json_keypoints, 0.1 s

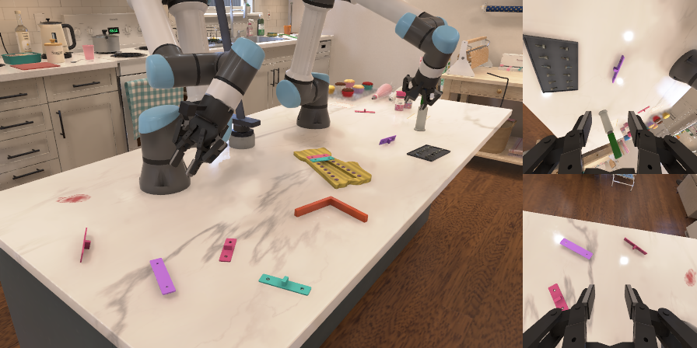R 334 -567 188, -15 -59 -79, -98 -2 20, 43. L 520 344 190, -35 46 -82, -93 -8 35, 52. Camera 979 -1115 516, -57 72 -39, 78 62 1
{"right": {"points": [352.1, -496.2, 282.7, 364.6, -566.7, 181.4, 302.8, -567.7, 194.0]}, "left": {"points": [562.4, 289.7, 288.0, 486.7, 341.4, 202.6, 553.6, 347.4, 177.2]}}

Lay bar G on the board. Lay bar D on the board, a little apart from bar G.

{"right": {"points": [336.3, -522.7, 259.2, 340.3, -600.7, 163.3, 282.1, -593.3, 173.3]}, "left": {"points": [565.8, 293.0, 274.7, 485.5, 339.8, 191.3, 548.6, 355.5, 167.9]}}
